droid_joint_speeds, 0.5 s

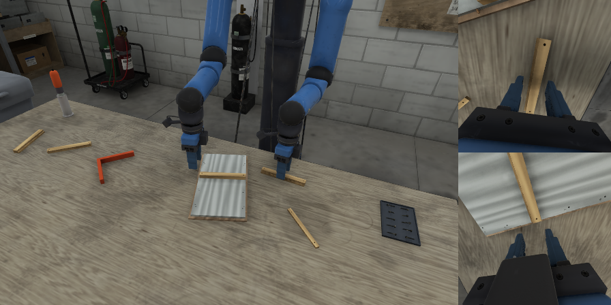R joints -15 27 67 0 -94 -90, 580 -81 71, -1 0 -100, 97 26 -1, 40. L joints -3 3 93 0 -96 90, 455 192 31, 0 0 -100, -100 5 0, 42. Torso joints 712. Base. Camera 1248 352 665, -74 -34 -58, -42 91 1

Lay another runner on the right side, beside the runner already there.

[0.00, 0.00, 0.00, 0.00, 0.00, 0.00, 0.57, 0.01, 0.00, -0.10, 0.00, 0.10, -0.01, 0.55, 0.000, 0.000, 0.000, 0.000]
